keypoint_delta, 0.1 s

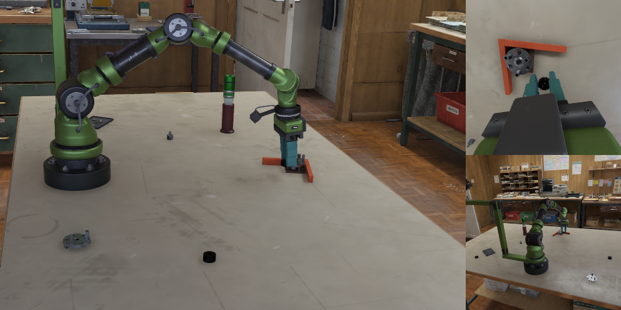R 182 582 1593, 11 99 3, 29 0 -96, 25. Camera 633, 2 34 94, 100 -5 0

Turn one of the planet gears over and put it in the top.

R527483528512500474492500520
